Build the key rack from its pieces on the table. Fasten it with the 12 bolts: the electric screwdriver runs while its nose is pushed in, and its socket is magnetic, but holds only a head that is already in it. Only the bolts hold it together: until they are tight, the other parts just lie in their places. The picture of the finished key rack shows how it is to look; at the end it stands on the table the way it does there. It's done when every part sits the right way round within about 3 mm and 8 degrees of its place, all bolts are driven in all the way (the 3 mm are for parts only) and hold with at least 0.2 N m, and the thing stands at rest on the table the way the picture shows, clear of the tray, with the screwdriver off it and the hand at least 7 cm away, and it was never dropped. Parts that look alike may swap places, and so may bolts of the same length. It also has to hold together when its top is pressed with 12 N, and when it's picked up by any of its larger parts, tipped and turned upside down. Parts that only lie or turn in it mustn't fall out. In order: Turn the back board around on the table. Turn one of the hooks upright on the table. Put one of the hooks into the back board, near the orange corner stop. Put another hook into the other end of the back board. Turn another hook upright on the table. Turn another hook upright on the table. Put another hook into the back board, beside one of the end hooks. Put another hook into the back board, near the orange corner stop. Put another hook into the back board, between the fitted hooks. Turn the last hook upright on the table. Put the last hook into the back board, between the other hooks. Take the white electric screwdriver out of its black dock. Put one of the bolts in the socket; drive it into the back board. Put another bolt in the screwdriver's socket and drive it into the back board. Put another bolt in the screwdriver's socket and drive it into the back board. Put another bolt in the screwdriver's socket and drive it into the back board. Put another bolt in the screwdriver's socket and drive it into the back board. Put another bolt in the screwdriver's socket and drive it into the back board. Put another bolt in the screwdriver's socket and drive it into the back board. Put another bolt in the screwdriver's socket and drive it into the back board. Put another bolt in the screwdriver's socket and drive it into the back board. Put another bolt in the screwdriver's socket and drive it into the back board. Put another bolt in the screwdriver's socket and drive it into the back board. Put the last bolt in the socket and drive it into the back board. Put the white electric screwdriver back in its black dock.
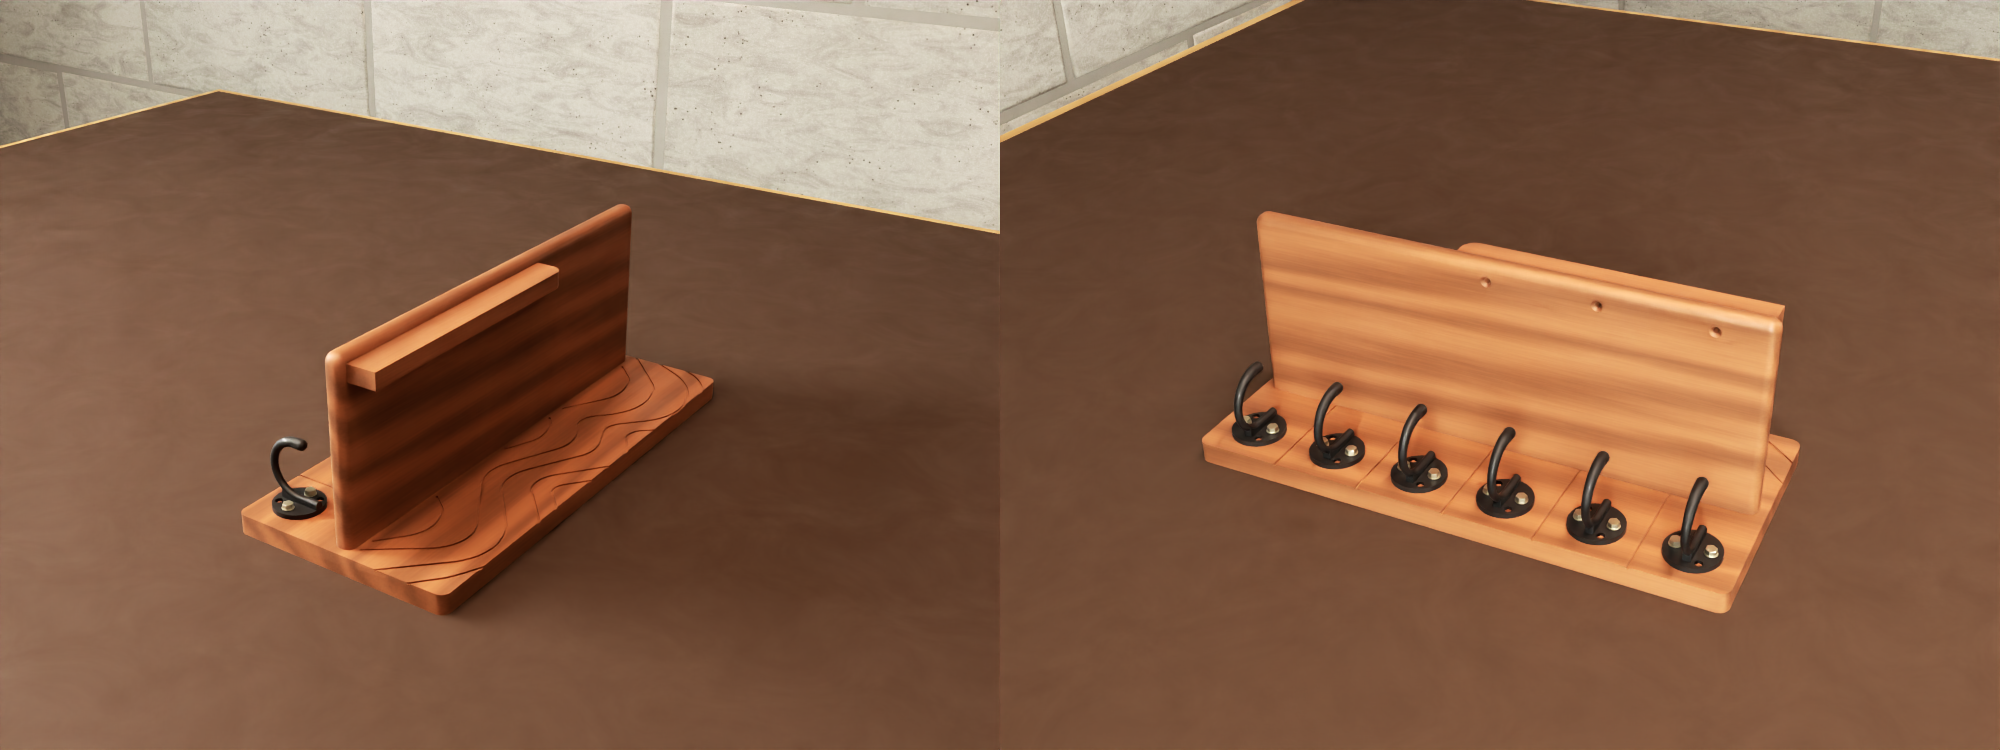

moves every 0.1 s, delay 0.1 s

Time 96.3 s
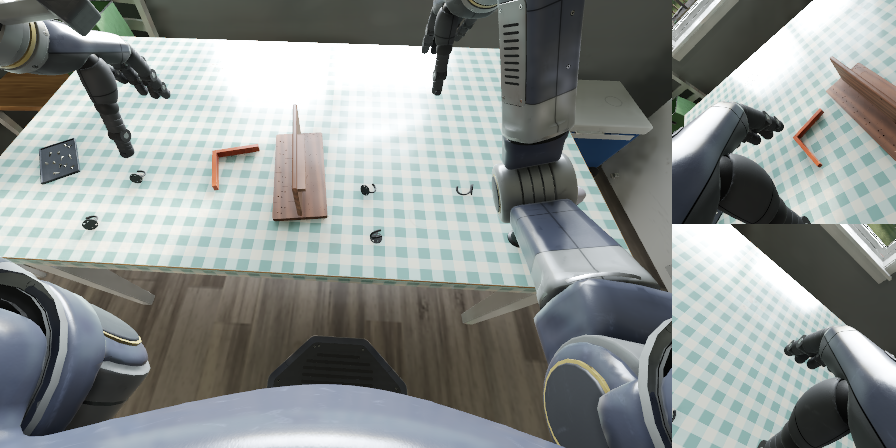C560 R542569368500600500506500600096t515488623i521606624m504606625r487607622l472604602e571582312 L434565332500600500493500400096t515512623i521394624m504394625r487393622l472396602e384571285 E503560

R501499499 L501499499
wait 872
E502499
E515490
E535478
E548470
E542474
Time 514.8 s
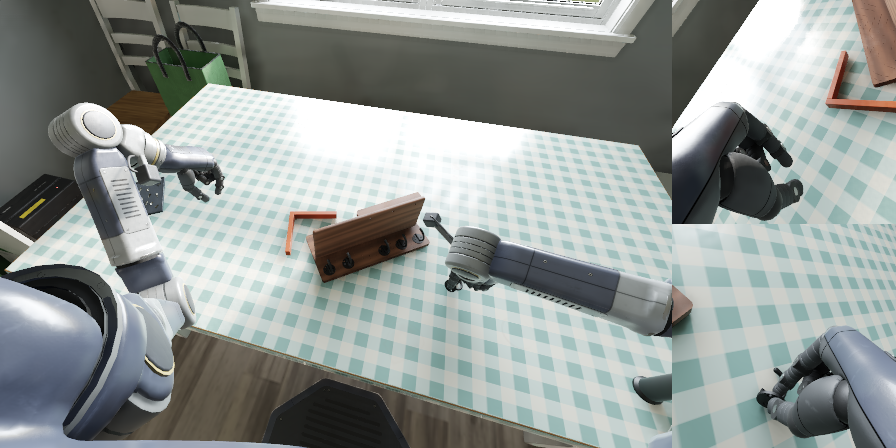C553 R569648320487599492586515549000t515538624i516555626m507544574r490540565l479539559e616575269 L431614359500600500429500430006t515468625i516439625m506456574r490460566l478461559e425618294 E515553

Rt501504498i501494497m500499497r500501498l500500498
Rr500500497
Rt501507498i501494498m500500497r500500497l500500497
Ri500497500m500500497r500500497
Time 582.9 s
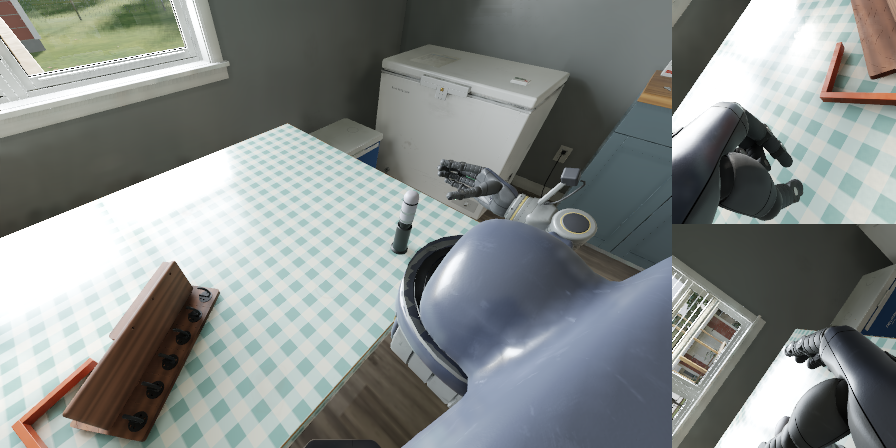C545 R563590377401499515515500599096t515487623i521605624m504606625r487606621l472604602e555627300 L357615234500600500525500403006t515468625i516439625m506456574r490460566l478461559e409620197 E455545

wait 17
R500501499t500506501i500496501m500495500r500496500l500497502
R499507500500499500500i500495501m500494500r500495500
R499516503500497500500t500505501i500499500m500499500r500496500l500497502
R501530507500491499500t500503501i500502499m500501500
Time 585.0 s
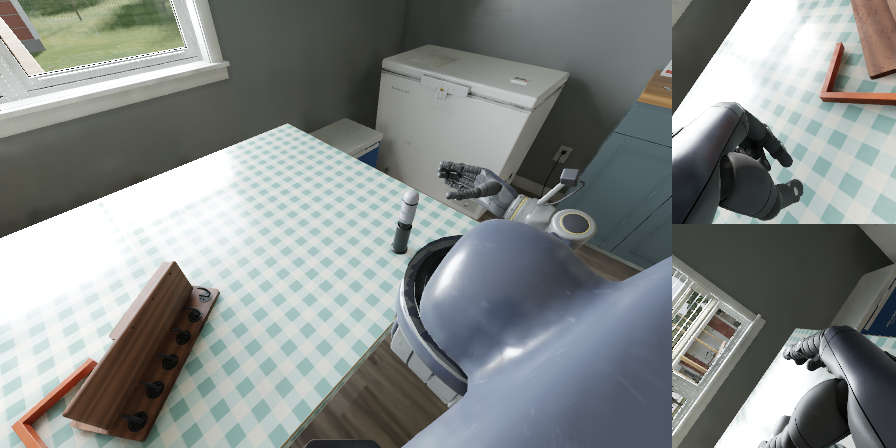C545 R563591377401499515515500599096t515491624i521601626m504603625r488604622l472603603e555627300 L357615234500600500525500403006t515468625i516439625m506456574r490460566l478461559e409620197 E455545

R502540510500486499500t499500500i501505498m500499500
R494537508500485500500
R483527505500487500500t500499500
R472514500500492499500
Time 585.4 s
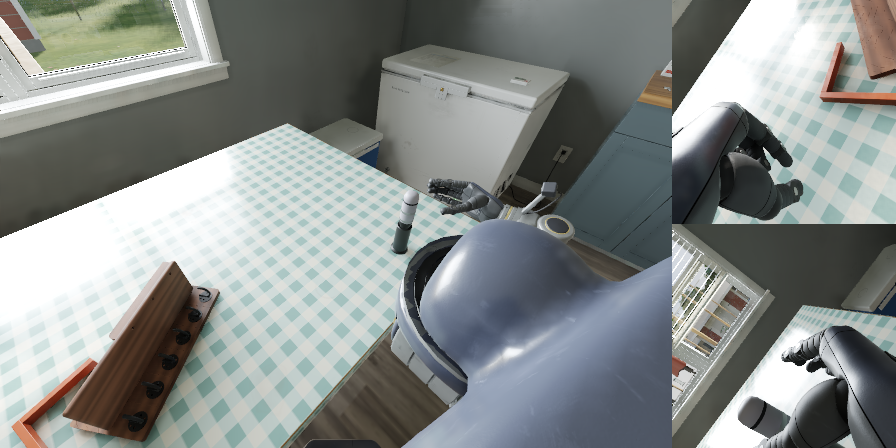C545 R562606380400499497497500600091t515494624i521597627m504601625r488601621l472601604e558624304 L356615234500600500525500403006t515468625i516439625m506456574r490460566l478461559e409620197 E455545

R465504495500497499500
R462500494
R462500496
R465500496
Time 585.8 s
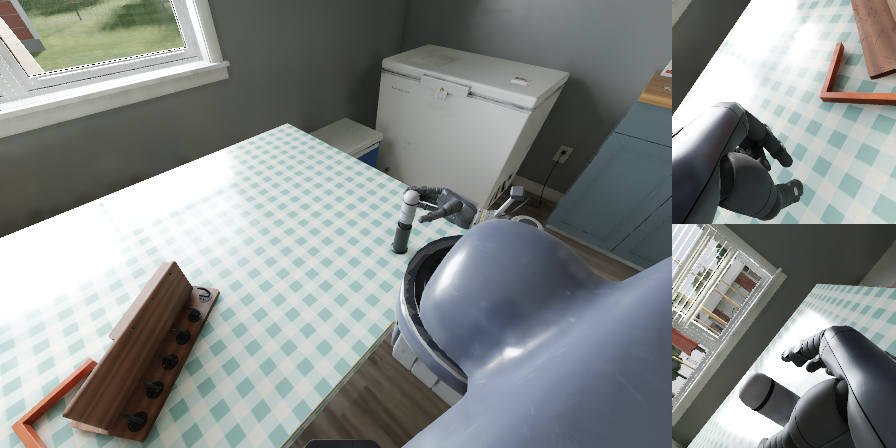C545 R550610380401500489489500599091t515493624i521597627m504601625r488601621l472601604e552628302 L357615234500600500525500403006t515468625i516439625m506456574r490460566l478461559e409620197 E455545

R470500495
R476499495
R483499497
R491499499
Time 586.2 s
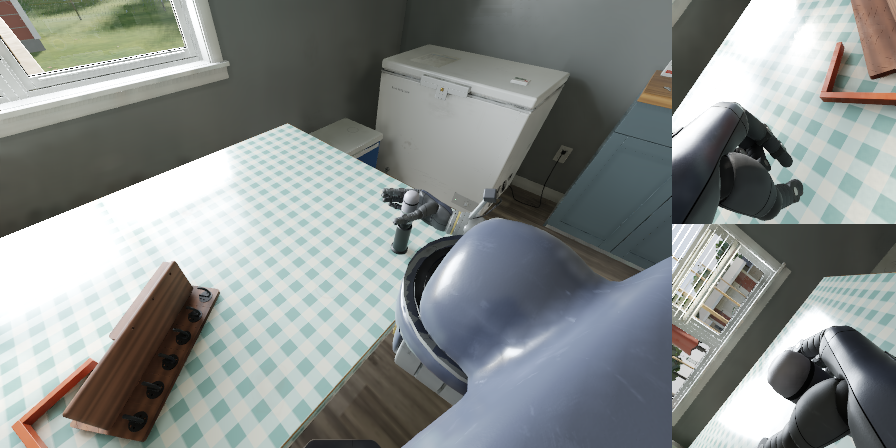C545 R535610378401500490490501599091t515493624i521597627m504601625r488601621l472601604e544631296 L357615234500600500525500403006t515468625i516439625m506456574r490460566l478461559e409620197 E455545

hold
hold
hold
hold
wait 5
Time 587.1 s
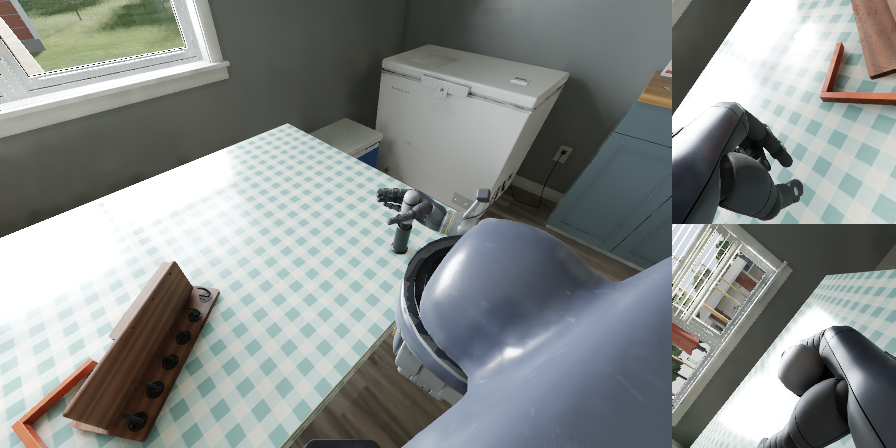C545 R532610378401500490490501599091t515493624i521597627m504601625r488601621l472601604e543632296 L357615234500600500525500403006t515468625i516439625m506456574r490460566l478461559e409620197 E455545

Ri500503499
Rt500499500i499504499m500490500r500496500
Rt500497499i497506498m500468491r500478497l501487505
Rt500496499i495507498m501450470r501447477l504458501
Rt500496499i495506498m502457456r502446453l507441478
Rt500497499m502478465r503469451l505456453
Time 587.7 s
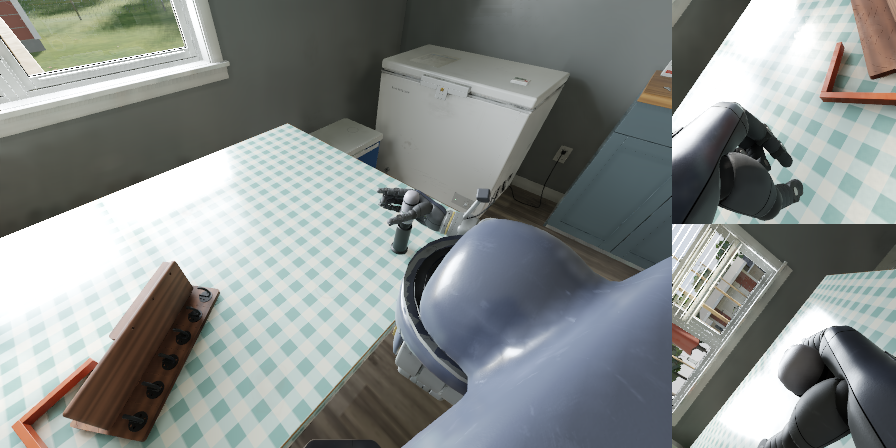C545 R532610378401500490490501599082t515492624i519601626m504576620r487584620l473591608e543632296 L357615234500600500525500403006t515468625i516439625m506456574r490460566l478461559e409620197 E455545

Rm501494483l502484457
Rm500498493r500500486l499503476
Rm500499497r500502488l500503481
Rt500501500m500499496r500503489l500505481
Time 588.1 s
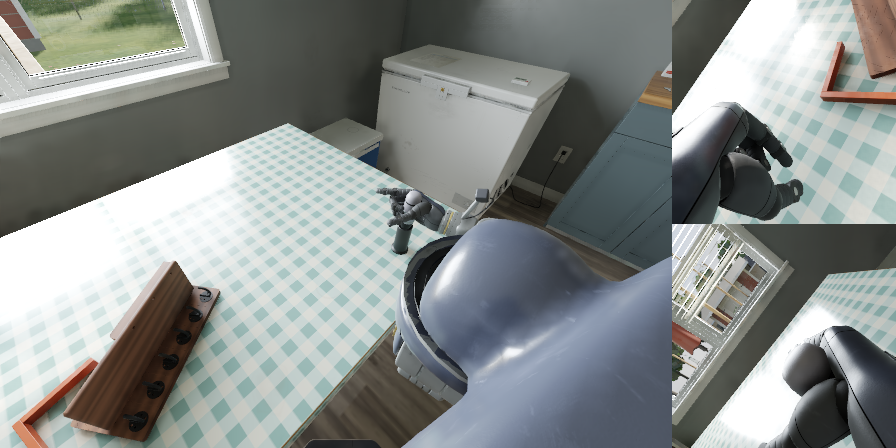C545 R531610378401500489489500599071t515488623i515604624m506543579r490538576l478537575e543632295 L357616234500600500525500403006t515468625i516439625m506456574r490460566l478461559e410620197 E455545

Rt500505502i500498501m500501495r500503488l501505480
Ri500495501m500501496r500502490l501503484
Rl501502485
Ri500494500r500502491
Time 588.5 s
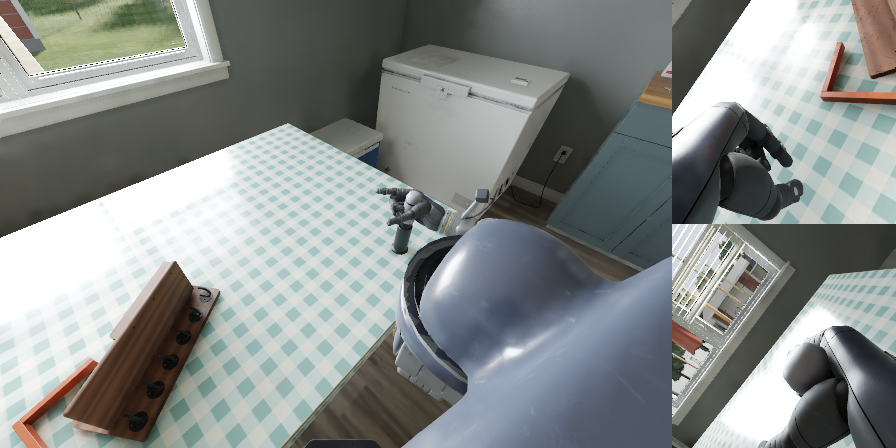C545 R531610378401499489489500599067t515491624i515601625m506543577r490538575l478537574e543632295 L357616234500600500525500403006t515468625i516439625m506456574r490460566l478461559e410620197 E455545

Ri500495500
Ri500495500
Ri500495500
Ri500495500
Ri500495500
Ri500495500
Ri500495500
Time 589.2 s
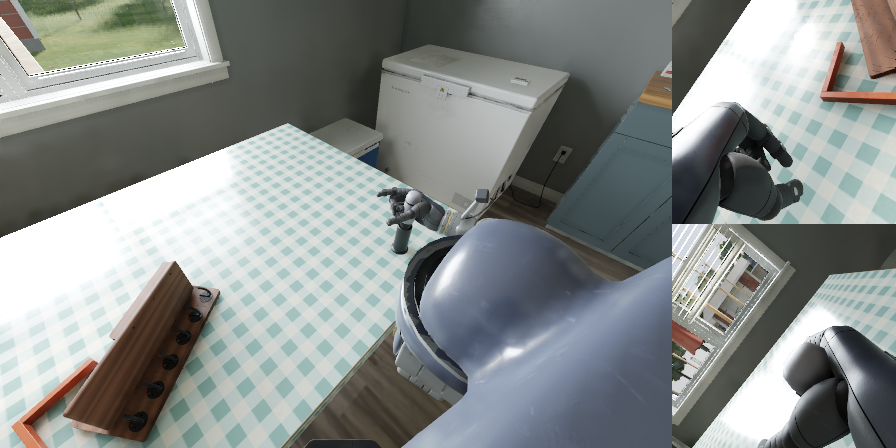C545 R531610378401499489489500599061t515491624i515589625m506543577r490538575l478537574e543632295 L357616234500600500525500403006t515468625i516439625m506456574r490460566l478461559e410620197 E455545

Ri500495500
Ri500495500
Ri500495500
Ri500495500
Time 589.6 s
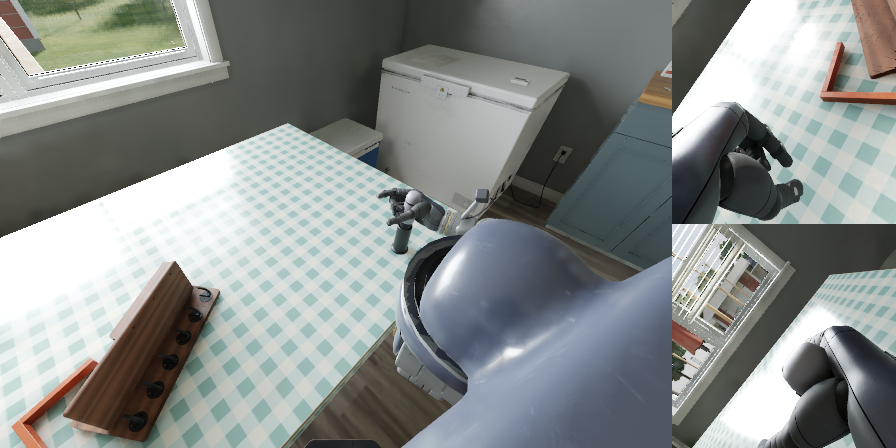C545 R531610378401499489489500599057t515491624i515582625m506543577r490538575l478537574e543632295 L357616234500600500525500403006t515468625i516439625m506456574r490460566l478461559e410620197 E455545

Ri500495500
Ri500495500
Ri500495500
Ri500495500
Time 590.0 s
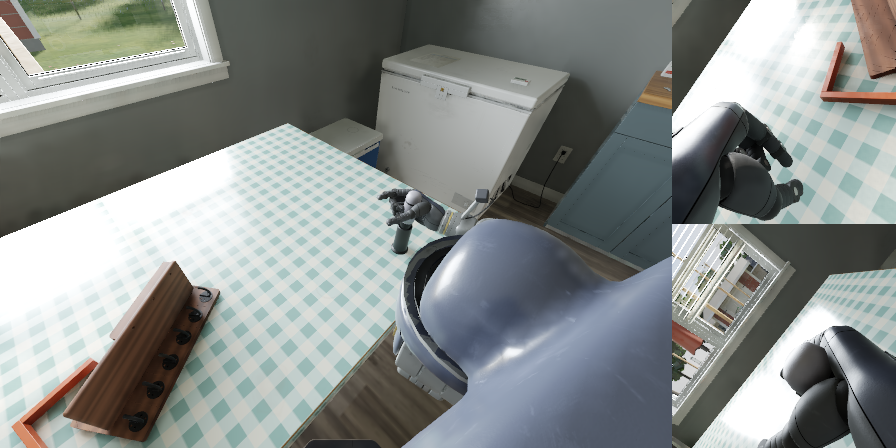C545 R531610378401499489489500599054t515491624i515576625m506543577r490538575l478537574e543632295 L357616234500600500525500403006t515468625i516439625m506456574r490460566l478461559e410620197 E455545

Ri500495500
Ri500495500
Ri500495500
Ri500495500
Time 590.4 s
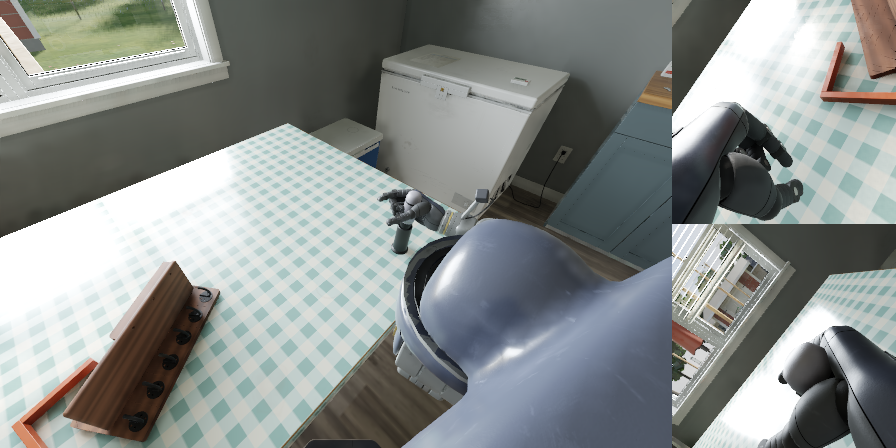C545 R531610378401499489489500599052t515491624i516571625m506543577r490538575l478537574e543632295 L357616234500600500525500403006t515468625i516439625m506456574r490460566l478461559e410620197 E455545

Ri500495500
Ri500495500
Ri500495500
Ri500495500
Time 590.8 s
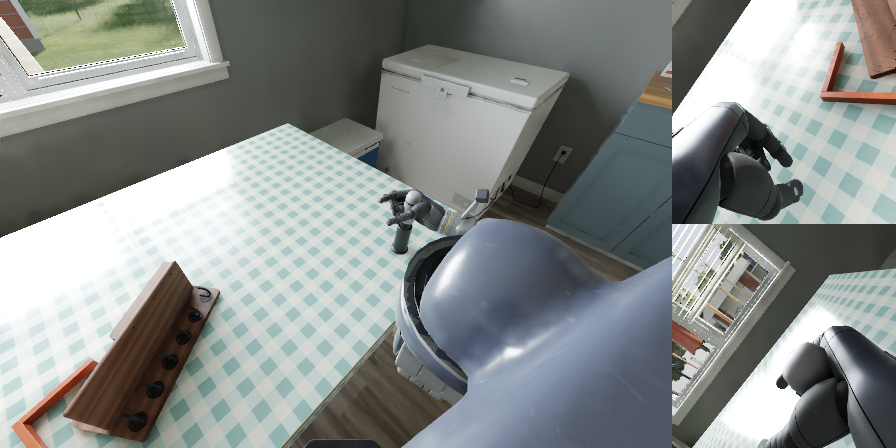C545 R531610378401499489489500599048t515491624i516564626m506543577r490538575l478537574e543632295 L357616234500600500525500403006t515468625i516439625m506456574r490460566l478461559e410620197 E455545

Ri500495500
Ri500494500
Ri500494500
Ri501494500
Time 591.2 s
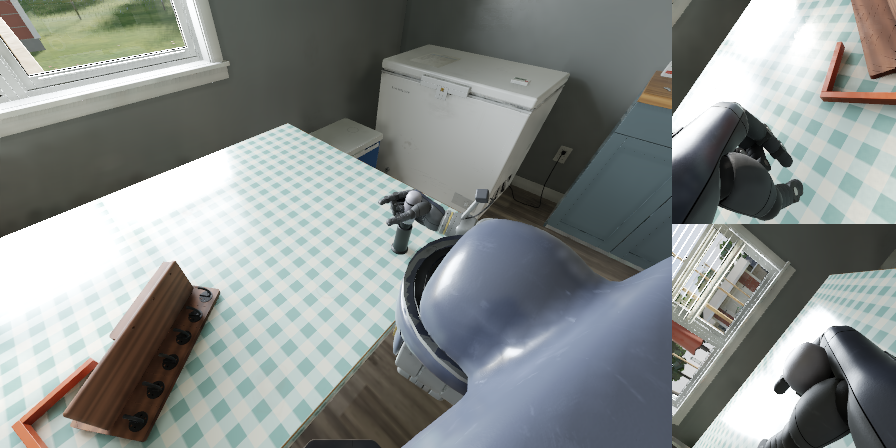C545 R531610378401499489489500599045t515491624i516558626m506543577r490538575l478537574e543632295 L357616234500600500525500403006t515468625i516439625m506456574r490460566l478461559e410620197 E455545

Rt500503501i501495499
Rt500513503i502490496m500500496
Rt501526503i504481490
Rt501537502i505475485
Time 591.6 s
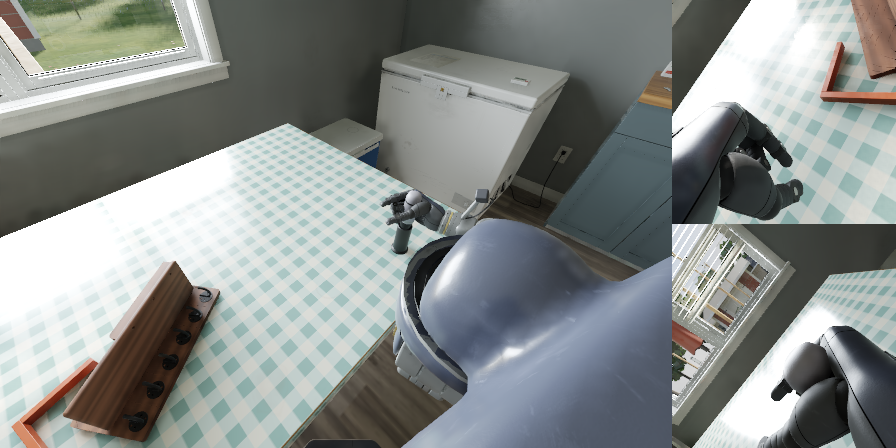C545 R531610378401499489489500599035t515495625i518547623m506543577r490538575l478537574e543632295 L357616234500600500525500403006t515468625i516439625m506456574r490460566l478461559e410620197 E455545

Rt501531500i504483489
Ri501495496
Ri499503502
Rt500512500
